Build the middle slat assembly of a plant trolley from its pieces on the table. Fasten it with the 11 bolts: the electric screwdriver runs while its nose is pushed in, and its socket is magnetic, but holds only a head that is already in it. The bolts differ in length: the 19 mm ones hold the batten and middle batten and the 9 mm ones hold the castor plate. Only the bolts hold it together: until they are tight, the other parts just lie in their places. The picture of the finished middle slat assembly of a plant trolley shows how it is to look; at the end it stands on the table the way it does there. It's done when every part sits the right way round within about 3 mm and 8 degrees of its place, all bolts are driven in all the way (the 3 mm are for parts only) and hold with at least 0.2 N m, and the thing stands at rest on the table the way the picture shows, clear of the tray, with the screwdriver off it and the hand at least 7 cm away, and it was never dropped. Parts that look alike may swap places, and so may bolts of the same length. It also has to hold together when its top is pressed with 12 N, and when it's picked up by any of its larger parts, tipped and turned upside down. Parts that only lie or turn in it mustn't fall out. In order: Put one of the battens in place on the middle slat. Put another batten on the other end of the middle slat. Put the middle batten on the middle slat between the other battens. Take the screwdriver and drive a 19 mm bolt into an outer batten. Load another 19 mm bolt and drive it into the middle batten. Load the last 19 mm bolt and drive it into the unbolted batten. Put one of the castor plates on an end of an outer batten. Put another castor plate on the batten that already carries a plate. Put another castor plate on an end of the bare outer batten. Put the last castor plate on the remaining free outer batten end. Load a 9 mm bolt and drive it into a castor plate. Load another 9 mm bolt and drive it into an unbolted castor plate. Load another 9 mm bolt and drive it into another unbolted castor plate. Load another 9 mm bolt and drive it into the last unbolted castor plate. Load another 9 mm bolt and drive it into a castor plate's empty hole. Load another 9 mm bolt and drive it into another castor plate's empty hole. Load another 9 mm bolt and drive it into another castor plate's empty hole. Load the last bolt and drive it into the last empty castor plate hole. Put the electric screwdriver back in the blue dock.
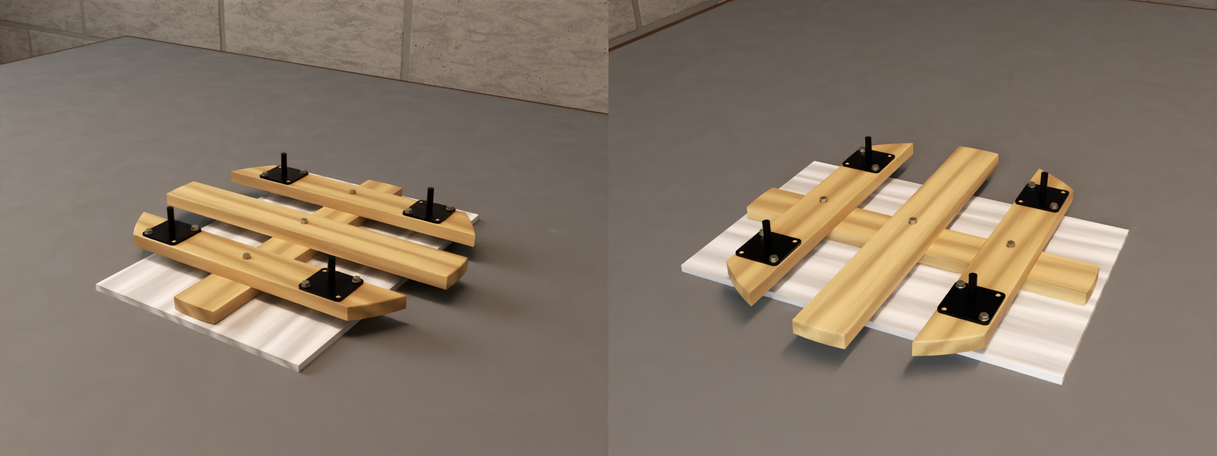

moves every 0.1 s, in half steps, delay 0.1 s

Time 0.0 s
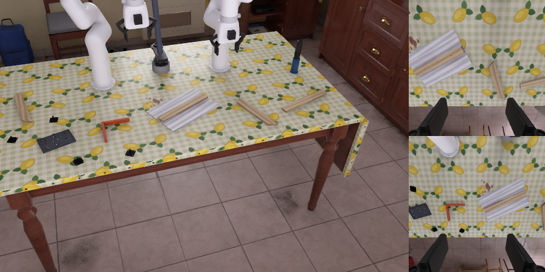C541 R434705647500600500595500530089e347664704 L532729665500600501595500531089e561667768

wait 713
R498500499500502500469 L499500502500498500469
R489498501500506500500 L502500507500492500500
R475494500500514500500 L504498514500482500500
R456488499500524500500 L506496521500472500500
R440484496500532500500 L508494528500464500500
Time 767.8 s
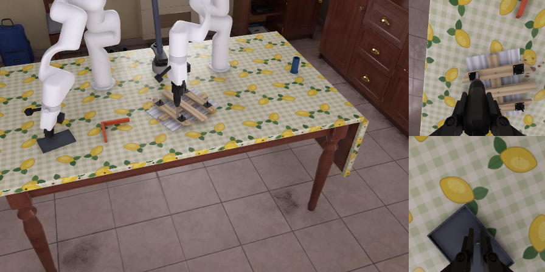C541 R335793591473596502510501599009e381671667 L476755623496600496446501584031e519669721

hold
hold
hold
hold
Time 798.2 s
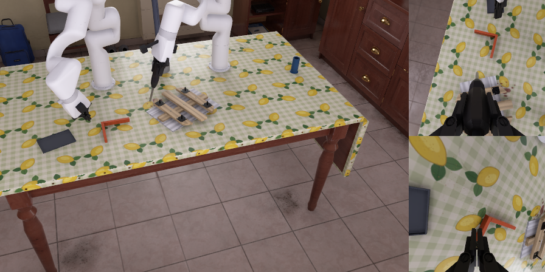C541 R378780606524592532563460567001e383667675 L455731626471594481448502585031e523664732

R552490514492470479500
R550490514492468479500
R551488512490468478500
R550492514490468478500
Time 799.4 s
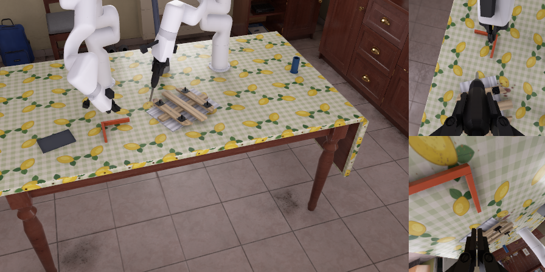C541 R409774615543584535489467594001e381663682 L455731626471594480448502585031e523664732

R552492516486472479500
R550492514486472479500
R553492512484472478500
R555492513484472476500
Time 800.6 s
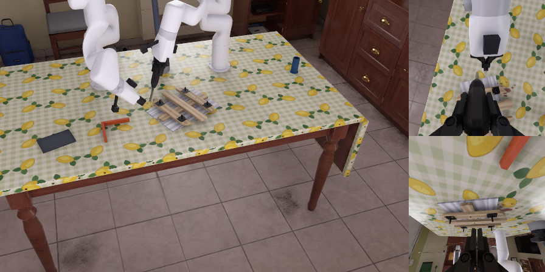C541 R436770624554576536445500583001e382662686 L455731626471594480448502585031e523664732

hold
hold
hold
hold
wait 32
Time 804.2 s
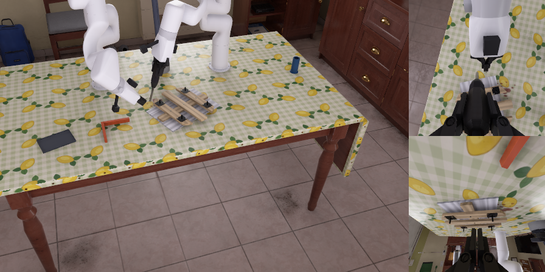C541 R436770624554576536445500583001e382662687 L455731626471594480448502585031e523664732

hold
hold
hold
hold
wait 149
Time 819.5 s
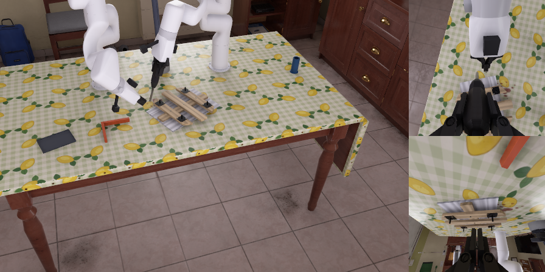C541 R436770624554576536445500583001e382662687 L455731626471594480448502585031e523664732

hold
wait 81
R503500497
R508500488500502500500
R515500479501502498500
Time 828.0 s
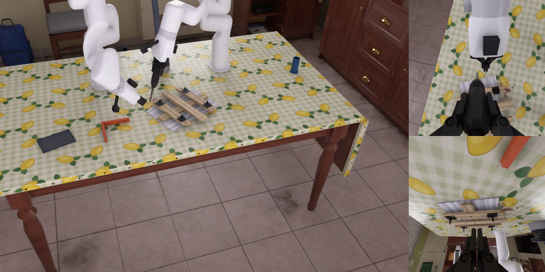C541 R437770624554576536445500584001e382662686 L455731626471594480448502585031e523664732

R518500474501504496500
R518500474
R515500479501502498500
R510500488501502498500
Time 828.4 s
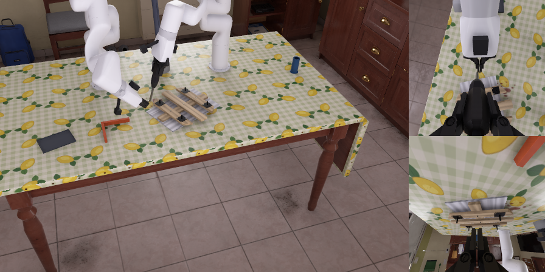C541 R440770619556575535447500585001e384664683 L455731626471594480448502585031e523664732

R506500494
R503496497
R503494499
hold
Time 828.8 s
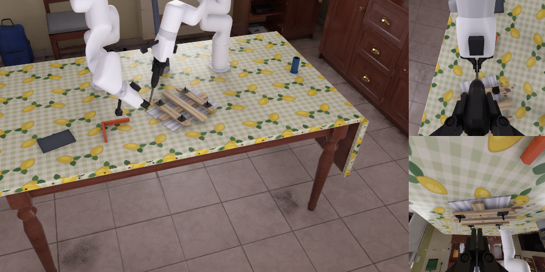C541 R441770617557574535447501585001e385664682 L455731626471594480448502585031e523664732

R499496502
R499496502
R501494503
L503500499500500500500
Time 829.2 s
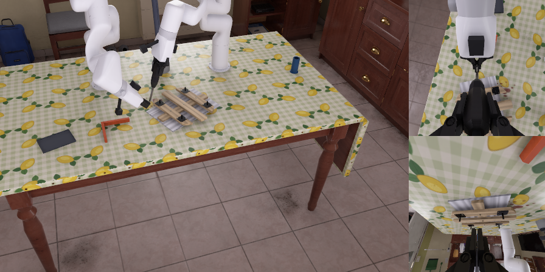C541 R442769618557574535447501585001e385664682 L455731626471594481448502585031e523664732

hold
hold
hold
hold
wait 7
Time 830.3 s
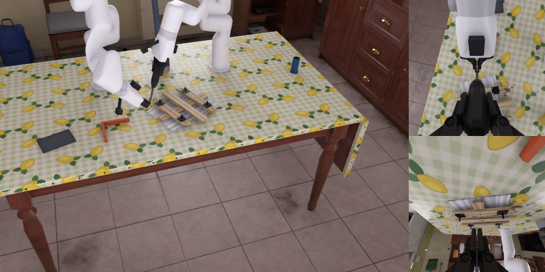C541 R442769618557574535447501585001e385664682 L455731626471594481448501585031e523664732

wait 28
R500500500503500499514
R500500500503500499503
R497500497
R488498492
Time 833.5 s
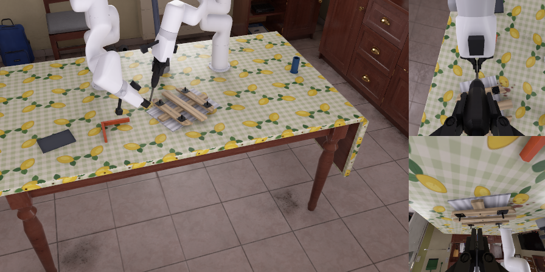C541 R442769618557574535447500585008e385664682 L455731626471594481448501585031e523664732

R471496487497500501500
R448482486496500507500
R429464493492500512500 L497498501
R417448512487500521500 L497500510501500498500
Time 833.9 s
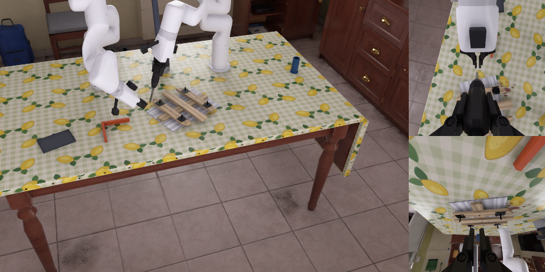C541 R436768616556575534447500585008e384664682 L455731626471594481448502585031e523664732

R417442533483500528500 L493506523504500495500
R420434540482500532500 L488512545508500488500
R424436541482498530500 L482522564512500483500
R437444535485498527500e456504589 L478530583513500479500
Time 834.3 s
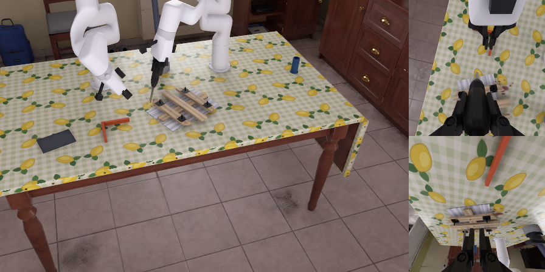C541 R419756620543587525448501585008e371660700 L454733631475595483448501585031e522663733

R450460526489500522500 L477536587515500478500
R471476520493498515500 L482544578513500479500
R480484511497498510500 L487550563512500483500
R491494508 L491554541507500490500
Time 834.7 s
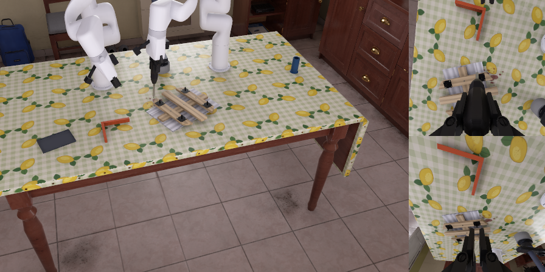C541 R409747626530594517448501585008e363661715 L450740647490599492448501585031e520663736

R493494502499500502500 L494546519504500495500
L498536506
L499520502
L501508498
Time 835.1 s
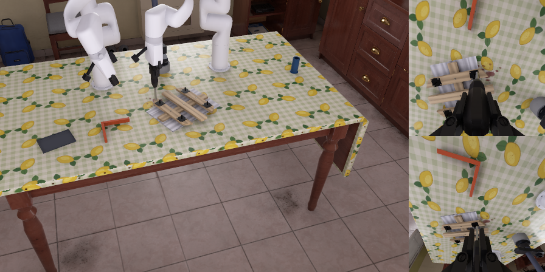C541 R407746627528595517447500585008e363661716 L448751653495600496448501585031e519664734

L501506498
hold
hold
hold
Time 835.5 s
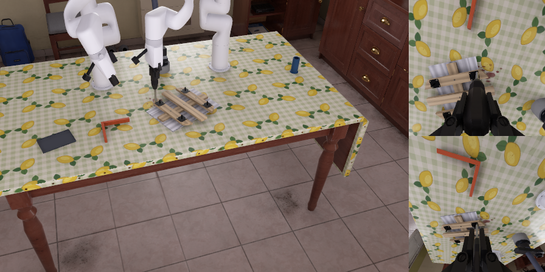C541 R407746627527595517447500585008e363661716 L448752653495600496448501585031e519664733

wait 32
L500500500
L500502500
hold
L500502500
L500502500
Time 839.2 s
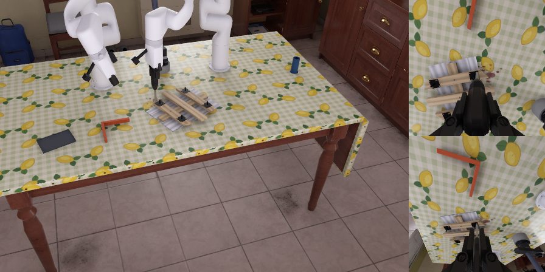C541 R407746627527595517447500585008e363661716 L448753653495600496448501585031e519664733

L501502503
L501500503
L501500503
L500502500
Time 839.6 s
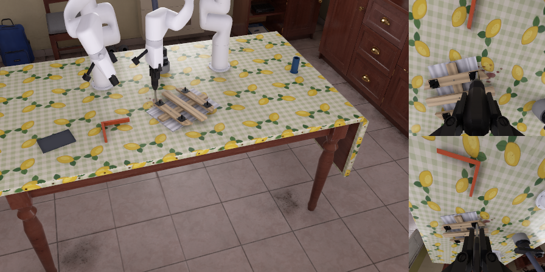C541 R407746627527595517447500585008e363661716 L449753653495600496448501585031e519664734

hold
hold
hold
hold
hold
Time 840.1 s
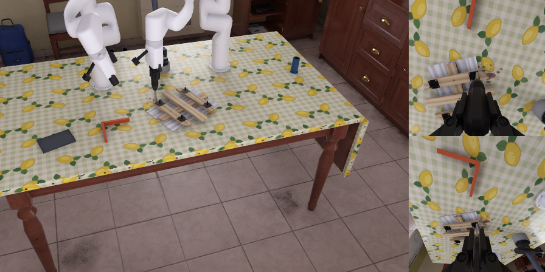C541 R407746627527595517447500585008e363661716 L449754653495600496448501585031e519664733

L500498500503500499500
hold
hold
L501500503
